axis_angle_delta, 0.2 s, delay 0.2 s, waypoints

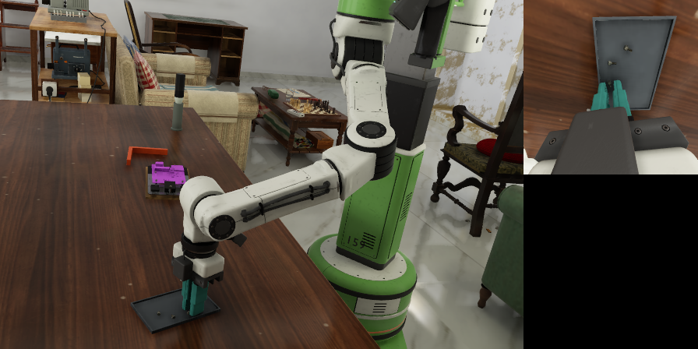R 878 -1 20, 0 0 -100, -15 -99 0, 12. Base. Camera 1533 517 629, -79 -49 -36, -56 81 13

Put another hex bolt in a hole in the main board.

position: 0.0 -0.2 0.0
base: 0.0 0.0 0.0
